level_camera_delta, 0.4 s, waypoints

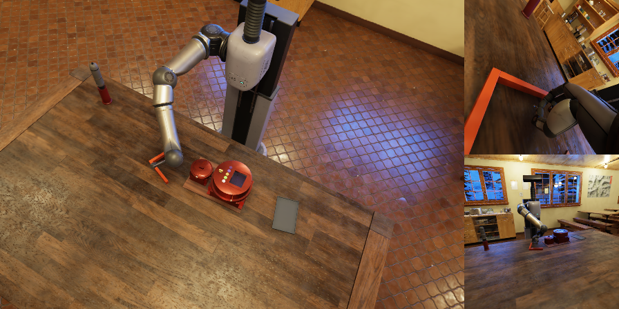R -149 1147 664, -1 100 4, -14 -4 99, 0, tips 15 34 89, 16 45 91, 6 38 55, -9 35 49. Base. Camera 1168, 9 85 52, 100 -10 0

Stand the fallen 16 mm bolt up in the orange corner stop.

R500496500500501500500t500501500i500498499m500499502r500500501 B500500500
